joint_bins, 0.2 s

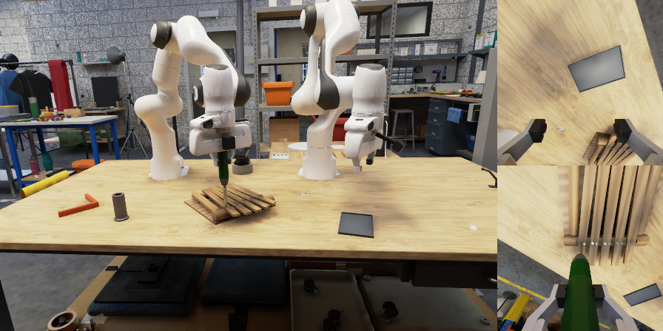R joints 68 22 -32 114 15 48 -12, 534 12 196, 1 0 -100, -65 76 0, 29. L joints -19 1 9 143 0 36 -135, 520 439 180, -1 0 -100, 82 -57 0, 80. Camera 1460 198 436, -96 -11 -26, -10 99 -4

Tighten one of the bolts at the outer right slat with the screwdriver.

128 128 128 128 128 128 128 0 128 128 128 128 128 128 128 255
